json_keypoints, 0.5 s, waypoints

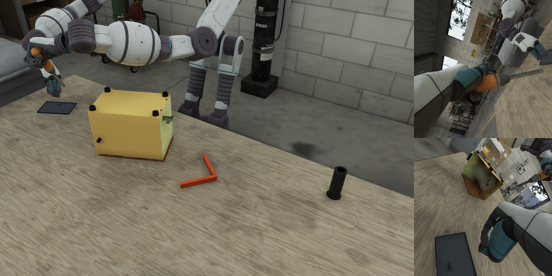R 724 -373 85, 24 8 -97, 35 92 16, 0, tips 24 49 133, 28 66 135, 9 54 85. L 923 -189 326, 55 -40 -74, 17 91 -37, 0, tips 85 -117 98, 31 -39 87, 7 -40 73. Base. Camera 1609 870 856, -71 -39 -58, -48 88 0
{"right": {"points": [694.6, -381.7, 201.0, 720.4, -381.9, 83.4, 727.4, -363.4, 86.6], "thumb": [24.1, 49.5, 132.6], "index": [27.8, 65.7, 134.5], "middle": [8.8, 54.4, 84.7]}, "left": {"points": [857.7, -140.8, 414.2, 924.8, -179.4, 321.9, 921.5, -197.7, 329.3], "thumb": [85.4, -117.1, 98.0], "index": [31.0, -39.5, 87.3], "middle": [7.0, -40.4, 72.7]}, "base": [0.0, 0.0, 0.000]}

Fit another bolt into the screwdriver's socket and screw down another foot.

{"right": {"points": [668.3, -335.9, 220.7, 741.9, -305.6, 130.3, 737.7, -286.8, 135.4], "thumb": [24.8, 52.0, 131.4], "index": [28.6, 64.2, 134.2], "middle": [8.8, 54.4, 84.6]}, "left": {"points": [857.8, -141.2, 415.1, 924.8, -179.8, 322.8, 921.5, -198.1, 330.2], "thumb": [83.7, -117.6, 98.8], "index": [31.5, -39.9, 80.8], "middle": [6.8, -45.7, 69.5]}, "base": [0.0, 0.1, 0.000]}
